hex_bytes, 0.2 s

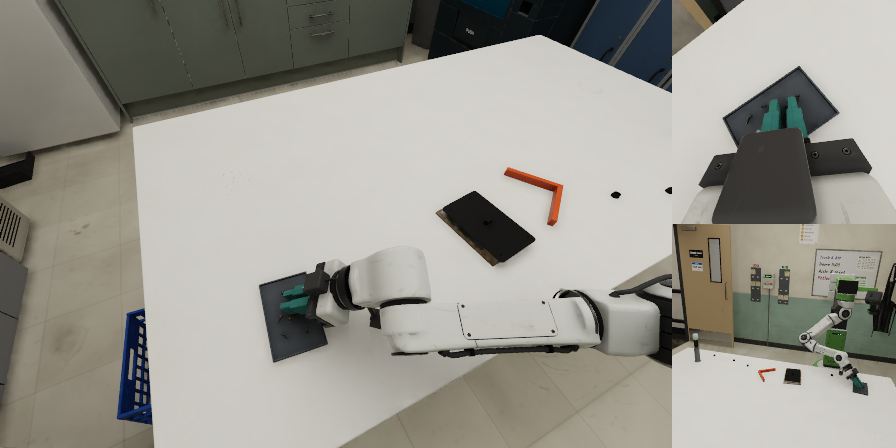R -81 513 221, -76 64 11, 14 0 99, 12. Base. Head -25 52. Camera 536, 0 79 62, 100 0 0

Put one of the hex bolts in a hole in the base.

800800800800800800E64800800800800800
